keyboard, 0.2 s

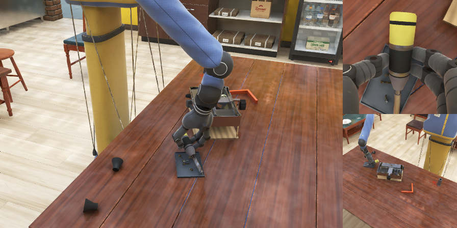R 65 700 1036, -23 94 27, 90 10 42, 31, tips 0 -27 177, 15 27 178, -15 27 178. Base. Camera 757, 0 48 87, 100 -1 0

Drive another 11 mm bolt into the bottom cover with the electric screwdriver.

> k2 q2 j4 x14
